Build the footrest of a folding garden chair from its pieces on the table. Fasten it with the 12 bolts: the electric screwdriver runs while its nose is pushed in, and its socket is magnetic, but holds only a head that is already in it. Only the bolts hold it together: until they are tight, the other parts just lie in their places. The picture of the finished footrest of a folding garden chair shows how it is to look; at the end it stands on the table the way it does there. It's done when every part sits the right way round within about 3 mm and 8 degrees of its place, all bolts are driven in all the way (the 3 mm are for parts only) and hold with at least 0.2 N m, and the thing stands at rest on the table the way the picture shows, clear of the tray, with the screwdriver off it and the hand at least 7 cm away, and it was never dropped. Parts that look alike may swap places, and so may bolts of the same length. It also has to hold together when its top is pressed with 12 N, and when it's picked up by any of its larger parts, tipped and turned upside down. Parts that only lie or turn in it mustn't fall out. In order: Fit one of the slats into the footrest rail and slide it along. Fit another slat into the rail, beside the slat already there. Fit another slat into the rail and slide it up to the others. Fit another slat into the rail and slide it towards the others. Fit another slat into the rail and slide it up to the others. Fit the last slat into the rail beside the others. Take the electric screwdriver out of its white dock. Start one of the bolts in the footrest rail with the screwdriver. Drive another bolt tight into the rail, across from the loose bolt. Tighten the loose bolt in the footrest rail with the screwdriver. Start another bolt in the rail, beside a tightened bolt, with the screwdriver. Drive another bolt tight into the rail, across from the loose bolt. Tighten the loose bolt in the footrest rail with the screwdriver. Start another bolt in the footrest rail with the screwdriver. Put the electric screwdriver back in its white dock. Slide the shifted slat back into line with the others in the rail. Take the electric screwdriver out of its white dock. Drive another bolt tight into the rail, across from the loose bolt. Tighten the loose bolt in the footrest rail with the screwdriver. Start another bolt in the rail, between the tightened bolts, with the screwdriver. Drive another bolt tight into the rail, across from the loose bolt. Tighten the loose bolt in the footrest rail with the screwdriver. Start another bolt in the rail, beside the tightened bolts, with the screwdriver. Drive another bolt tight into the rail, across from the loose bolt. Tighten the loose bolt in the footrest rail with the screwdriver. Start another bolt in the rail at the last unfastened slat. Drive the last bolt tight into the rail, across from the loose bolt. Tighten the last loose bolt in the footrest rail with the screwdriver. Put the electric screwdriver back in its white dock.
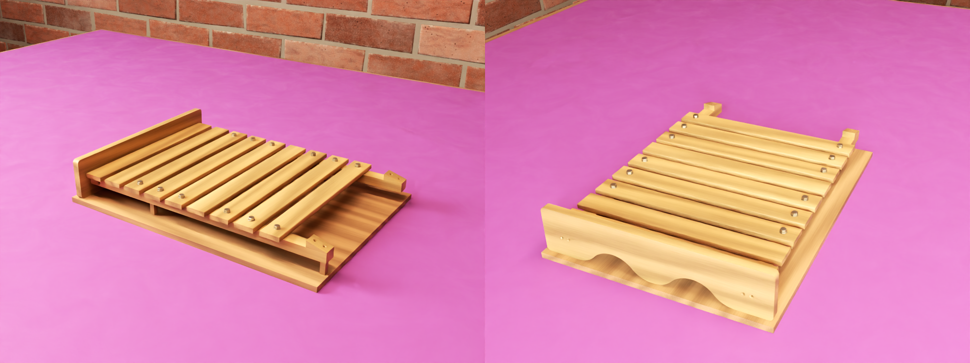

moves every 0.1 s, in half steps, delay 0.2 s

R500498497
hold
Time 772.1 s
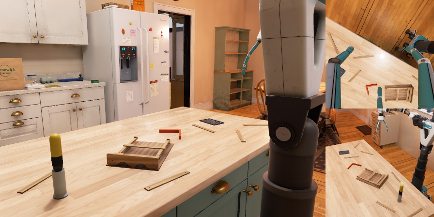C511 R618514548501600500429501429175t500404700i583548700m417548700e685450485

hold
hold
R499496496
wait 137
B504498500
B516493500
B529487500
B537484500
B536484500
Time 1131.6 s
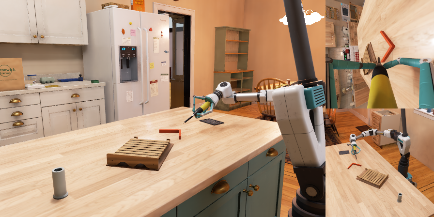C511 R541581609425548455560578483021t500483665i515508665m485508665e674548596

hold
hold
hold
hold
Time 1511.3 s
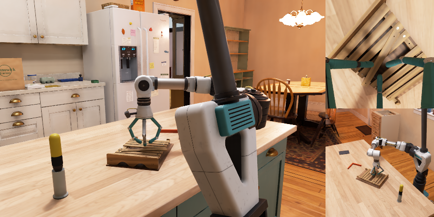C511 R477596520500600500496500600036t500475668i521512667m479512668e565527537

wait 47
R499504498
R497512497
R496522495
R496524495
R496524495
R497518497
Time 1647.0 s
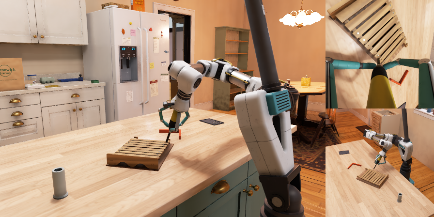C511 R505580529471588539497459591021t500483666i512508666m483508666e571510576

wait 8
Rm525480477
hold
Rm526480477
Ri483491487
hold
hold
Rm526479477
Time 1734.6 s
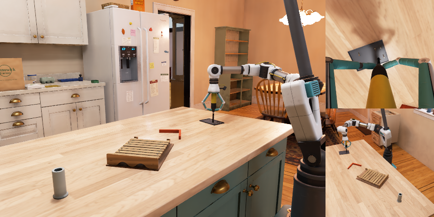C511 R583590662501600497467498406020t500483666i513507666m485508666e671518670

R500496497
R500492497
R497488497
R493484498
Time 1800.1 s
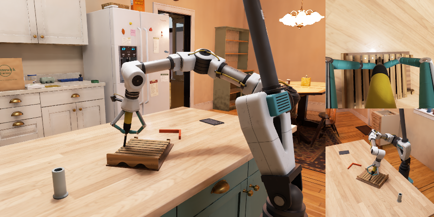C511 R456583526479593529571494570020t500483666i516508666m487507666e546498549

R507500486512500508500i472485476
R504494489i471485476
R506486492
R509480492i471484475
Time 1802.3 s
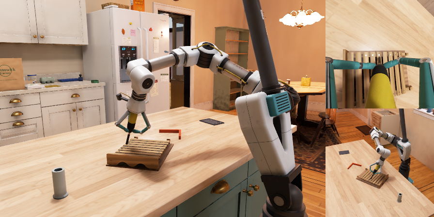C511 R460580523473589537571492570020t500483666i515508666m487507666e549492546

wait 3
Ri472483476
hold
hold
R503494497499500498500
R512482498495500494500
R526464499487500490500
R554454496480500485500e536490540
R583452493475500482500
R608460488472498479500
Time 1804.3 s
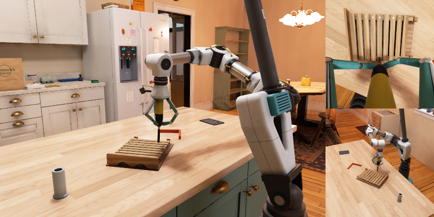C511 R496575519498600503569500572020t500483666i515508666m487507666e568497570

hold
hold
hold
R500496497
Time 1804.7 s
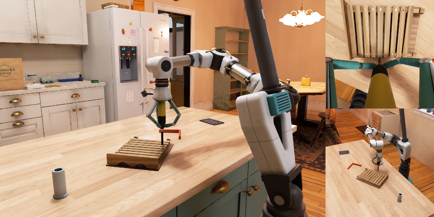C511 R497577519500600500569500572020t500483666i515508666m487507666e569497571

hold
hold
hold
hold
hold
hold
hold
Rm519488485
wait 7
R502498496501500502500
R505502496502500509500
R507506496503500513500
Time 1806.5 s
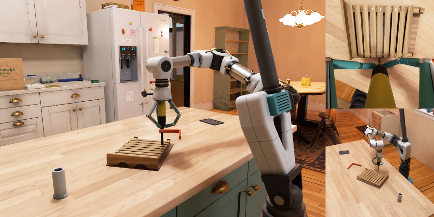C511 R497577519500600500569500572020t500483666i515508666m487507666e569497571

R510508497504500517500e527492514
R512508498504500517500
R510508497504502517500
R512510495504502517500m519489485
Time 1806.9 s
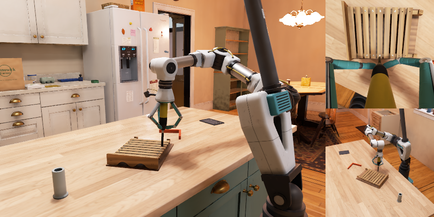C511 R498578519491600502569504572020t500483666i515508666m487507666e573496572

R509510498504500515500
R506506498503500510500i473483476
R503504497
R500504497
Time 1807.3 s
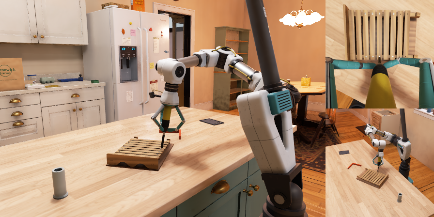C511 R499581519482598505569509572020t500483666i515508666m487507666e576495574

hold
R500500497
hold
hold
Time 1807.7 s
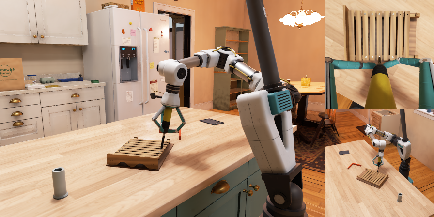C511 R499582519482598505569509572020t500483666i515508666m487507666e576495574

hold
hold
Rt500522486
hold
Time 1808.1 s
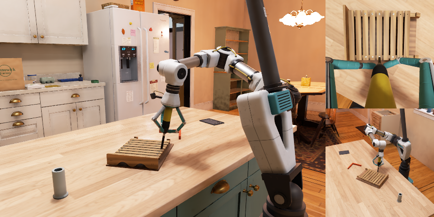C511 R499582519482598505569509572020t500483666i515508666m487507666e576495574

R499496498
R496498498m519488485
hold
R496498498
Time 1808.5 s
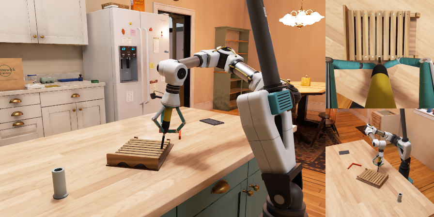C511 R499582519482598505569509572020t500483666i515508666m487507666e576496574

hold
R494496499499500496500
R490496501498500488500
R486496502496500483500
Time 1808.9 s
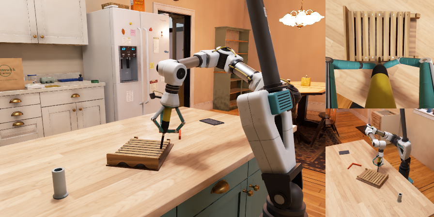C511 R498582519482598505569509572020t500483666i515508666m487507666e576496574

R486496502496500480500i472482475
R486496502496500480500
R486494502496500480500i473483476
R489496499497500484500t500522485
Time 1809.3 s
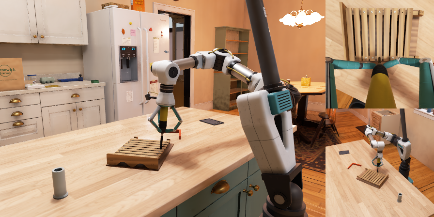C511 R497582520493600502569504572020t500483666i515508666m487507666e571498572

hold
Ri472482475
R500498497
Ri473483476
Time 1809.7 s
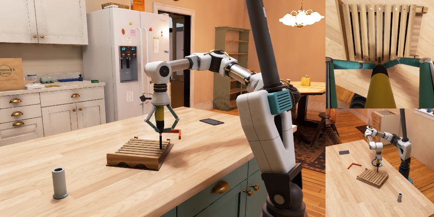C511 R496582520500600500569500572020t500483666i515508666m487507666e567500571

hold
hold
hold
hold
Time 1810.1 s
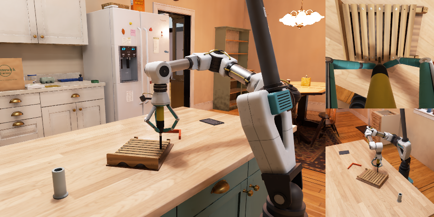C511 R496582520500600500569500572020t500483666i515508666m487507666e567500571

R500500497
R500502497m519489485
Ri472482475
R502504499500502500500
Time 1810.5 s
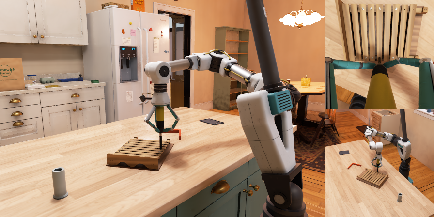C511 R496582520500600500570500572020t500483666i515508666m487507666e567500571

Ri473483476
R502504499
Ri473482476
R500504497502502499500
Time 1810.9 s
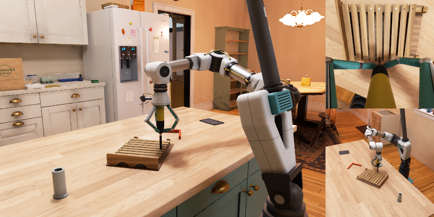C511 R496582520499600500570500571020t500483666i515508666m487507666e567500571

hold
R500504497
hold
hold
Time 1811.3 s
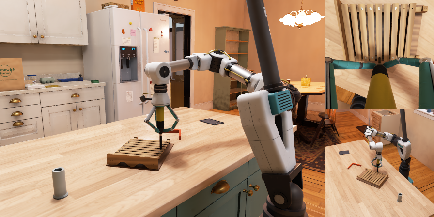C511 R496582520500600501571500571020t500483666i516507666m487507666e567500571

R502504499500502500500
hold
hold
R500504497
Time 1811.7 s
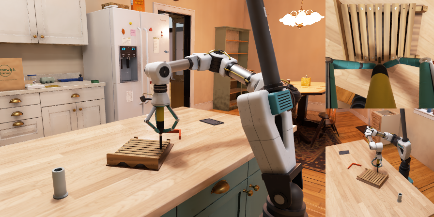C511 R496582520499600500571500570020t500483666i516507666m487507666e567500571

hold
R500504497
R502504499502502499500i473483476
hold
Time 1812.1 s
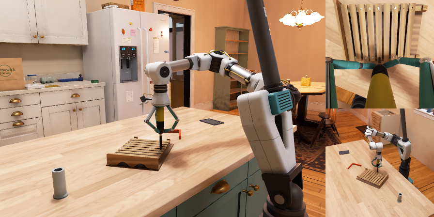C511 R496583520499600500571500570020t500483666i516507666m487507666e567500571

R502504499
R502504499500502500500i472483476
hold
hold
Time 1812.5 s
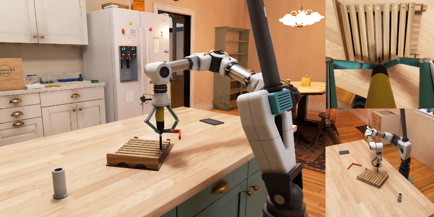C511 R496583520500600501572500570020t500483666i515507666m487507666e567500571

R500504497
hold
R500504497502502499500
hold
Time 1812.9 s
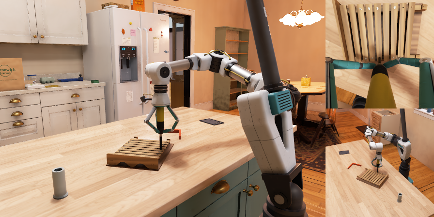C511 R496583520499600500572500569020t500483666i515508666m487507666e567500571

R502504499
hold
R502504499
R500496497500500500500t500521486i473485478m518487485
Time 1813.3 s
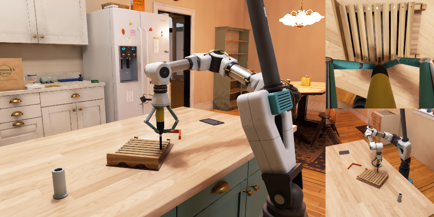C511 R496583519500600501573500569020t500483666i517506666m488508666e567500571

Rt500522485
Ri472483476
R500500497
Ri473484477
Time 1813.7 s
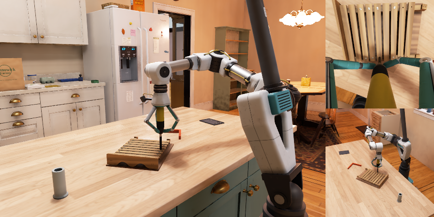C511 R496583520499600501573500569020t500483666i516507666m488508666e567500571

hold
hold
R500498497i472484476m518487485
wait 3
Ri473484477
hold
hold
Ri472483476
hold
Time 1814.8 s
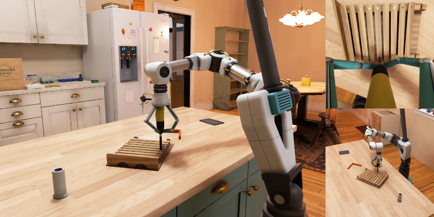C511 R496583520499600501573500569020t500483666i516508666m487507666e567500571

hold
Ri473484477
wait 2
Ri472484476
hold
R500502497
Ri472484477
R500504497500502500500
hold
R502504499
R502504499
Ri472484476
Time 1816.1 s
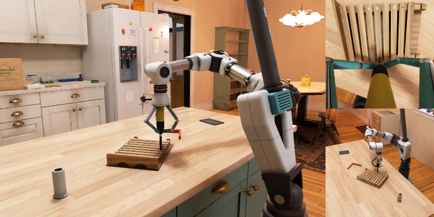C511 R496583520499600501573500568020t500483666i516508666m487507666e567500571

R500504497502502499500
R500504497
hold
R502504499500502500500i472485477
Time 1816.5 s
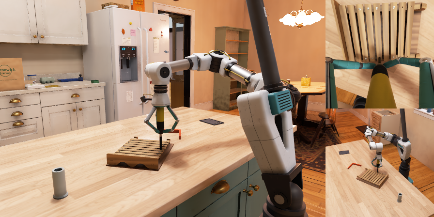C511 R496583520499600501573500568020t500483666i516507666m487507666e567500571

R500496497500500500500i472486478m517485485
R500496497i472484476m518487485
hold
hold
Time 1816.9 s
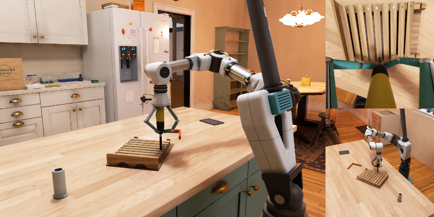C511 R496583520499600501573500568020t500483666i516508666m487507666e567500571

hold
hold
hold
R500498497
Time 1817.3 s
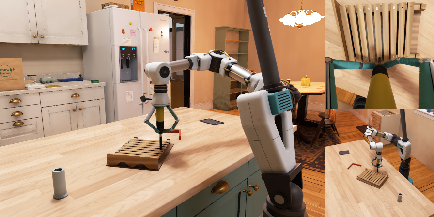C511 R496583519500600501573500568020t500483666i516508666m487507666e567500571

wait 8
R502498496501500502500
R506498492508500506500
R510498487515500511500
R511498483519500513500
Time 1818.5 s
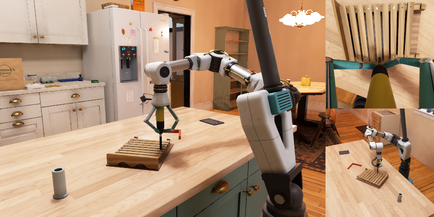C511 R496583519499600501573500568020t500483666i515508666m487507666e567500571

R512500480522500513500
R512500480522500513500
R513500478523500515500
R513502478521500516500m518487486
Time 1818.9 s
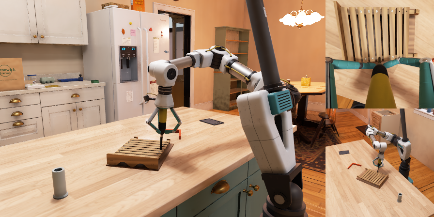C511 R497583518491599513573498568020t500483666i516508666m487507666e567494567

R515504480521500516500
R515504480521500516500i473484477
R513506481523500515500
R512506480523500515500
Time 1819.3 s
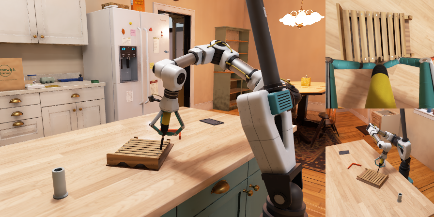C511 R498583516482595524574497568020t500483666i516508666m487507666e566489563

R511506483520500512500i472483476e481470456
R508500485513500510500
R507494489
R508486491
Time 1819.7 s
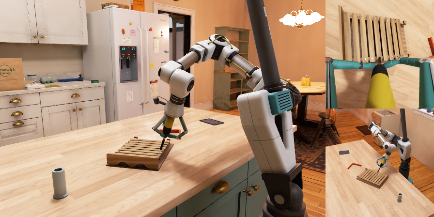C511 R499584514474590536574494567020t500483666i516508666m487507666e563483556

R509480492499502498500
R515476490
R517476489
R514482491
